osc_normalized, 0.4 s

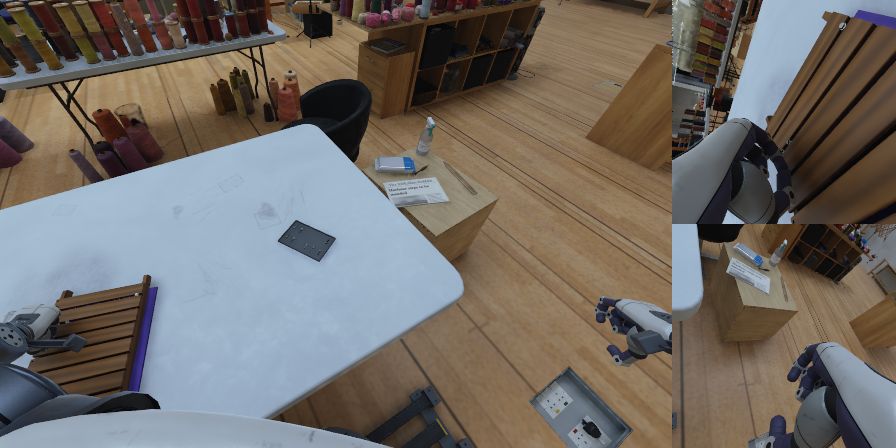R 420 -448 129, 0 0 -100, 100 0 0, 26, tips 16 18 107, 16 76 107, 6 44 75, -10 40 66, -21 39 59. L 202 682 44, -19 39 -90, -90 -44 0, 0, tips 18 -41 105, 19 -54 107, 7 -45 62, -10 -43 56, -22 -42 51. Base. Head 12 49. Camera 126 16 683, 64 14 -76, 21 -98 0

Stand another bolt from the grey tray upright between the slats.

[0.000, 0.000, 0.000, 0.000, 0.000, 0.000, 0.45, 0.000, 0.000, 0.000, 0.000, 0.000, 0.000, 0.000, 0.000, 0.000, 0.000, 0.000, 0.000, 0.000, 0.000, 0.000, 0.006, -0.003, -0.032, 0.000, 0.000, 0.000, 1.00, 0.000, 0.000, 0.000, 0.000, 0.000, 0.000, 0.000, 0.000, 0.000, 0.000, 0.000, 0.000, 0.000, 0.000, 0.000, 0.000, 0.000, 0.000, 0.000, 0.000]
